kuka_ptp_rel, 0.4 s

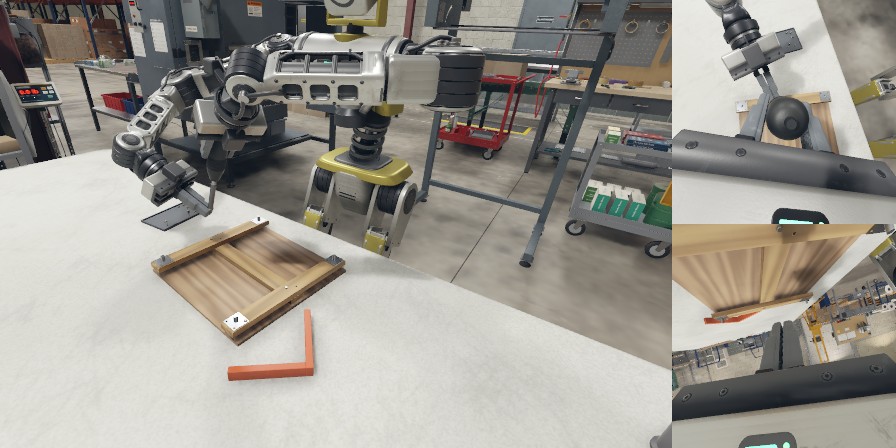R joints 67 42 -87 74 139 -67 90, 454 -98 127, -25 81 -53, -97 -24 9, 2. L joints 93 28 -94 88 129 -58 -67, 450 -34 272, -17 -69 -71, -92 37 -14, 36. Torso joints 422. Base. Camera 857 522 481, -73 -49 -48, -58 82 4

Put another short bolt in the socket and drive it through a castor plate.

R: PTP_REL {A1 -0.69, A2 -0.50, A3 -0.14, A4 -0.98, A5 0.02, A6 0.09, A7 -0.96}
R: GRIP(0.3)
L: PTP_REL {A1 -1.83, A2 -5.96, A3 2.26, A4 -10.02, A5 1.20, A6 -12.48, A7 -21.94}
L: GRIP(25.8)
SET_torso({t1 7.3})
